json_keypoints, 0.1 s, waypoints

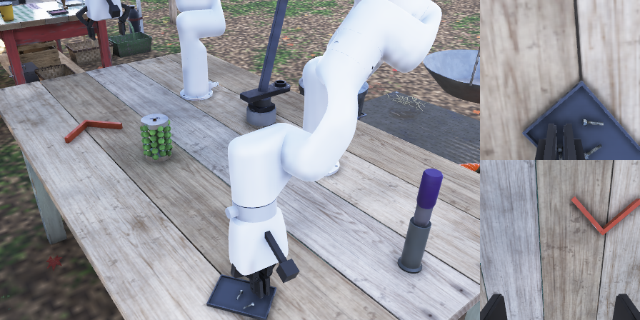R 381 -310 291, -1 0 -100, 100 0 -1, 89. L 489 614 39, 2 15 -99, 100 -10 1, 6. Camera 860 1068 644, -50 -70 -51, -81 59 0
{"right": {"points": [381.6, -309.7, 410.7, 326.5, -309.4, 291.0, 435.4, -309.7, 290.4]}, "left": {"points": [486.2, 596.3, 157.5, 501.5, 612.6, 38.9, 475.5, 615.2, 38.7]}}

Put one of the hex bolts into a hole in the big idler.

{"right": {"points": [382.2, -310.2, 411.4, 326.7, -309.3, 291.9, 435.7, -309.6, 290.9]}, "left": {"points": [479.0, 580.7, 216.1, 499.8, 606.3, 100.3, 480.1, 609.6, 99.2]}}
